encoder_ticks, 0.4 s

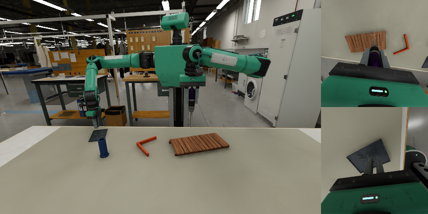R joints 93 78 -123 104 -97 61 113, 471 -507 58, 0 0 -100, -100 -7 0, 10. L joints 85 30 -75 95 86 -102 70, 604 117 292, 0 1 -100, 10 -99 -1, 29. Torso joints 654. Base. Camera 1316 118 515, -92 -20 -33, -19 98 -4
3109,2934,653,3227,946,2742,3336,10,3010,2393,1190,3134,3030,884,2845,29,654,0,0,2048

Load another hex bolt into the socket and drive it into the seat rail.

3104,2931,652,3224,945,2737,3336,10,3011,2393,1190,3135,3030,883,2846,0,654,0,0,2048
